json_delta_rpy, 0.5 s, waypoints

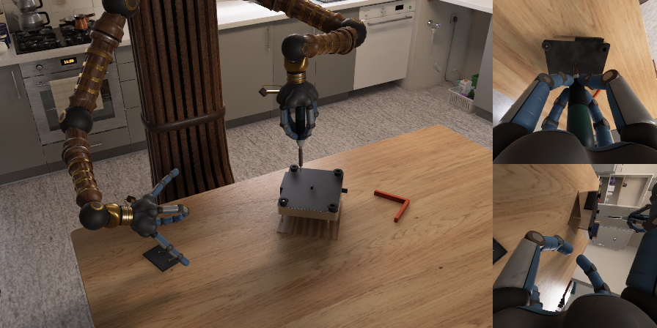R 644 -269 913, -1 94 -35, 66 27 70, 16, tips 0 -18 163, 145 0 157, 0 17 163, -146 0 157. L 636 149 1090, 6 3 -100, -99 -12 -7, 24, tips 0 22 178, 17 1 179, 0 -21 177, -28 1 178. Base. Camera 1850 -609 1832, -78 36 -51, 44 90 -4

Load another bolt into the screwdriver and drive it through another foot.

{"right": {"position": {"x": -7.7, "y": -13.9, "z": -11.4}, "rotation": {"roll": -14.9, "pitch": -18.0, "yaw": 13.1}, "thumb": {"thumb_x": 0.0, "thumb_y": 0.8, "thumb_z": 0.0}, "index": {"index_x": 0.1, "index_y": 0.0, "index_z": -0.1}, "middle": {"middle_x": 0.0, "middle_y": -0.5, "middle_z": 0.0}, "ring": {"ring_x": 0.7, "ring_y": 0.0, "ring_z": 0.2}}, "left": {"position": {"x": 7.4, "y": 131.0, "z": -5.3}, "rotation": {"roll": 0.4, "pitch": 3.1, "yaw": 5.9}, "grip": 0.05, "thumb": {"thumb_x": 3.0, "thumb_y": -21.9, "thumb_z": -13.8}, "index": {"index_x": -25.0, "index_y": -2.0, "index_z": -16.0}, "middle": {"middle_x": -5.0, "middle_y": 38.0, "middle_z": -29.0}, "ring": {"ring_x": 37.9, "ring_y": -0.1, "ring_z": -26.9}}, "base": {"forward": 0.1, "left": -0.1, "turn_left": 0.0}}
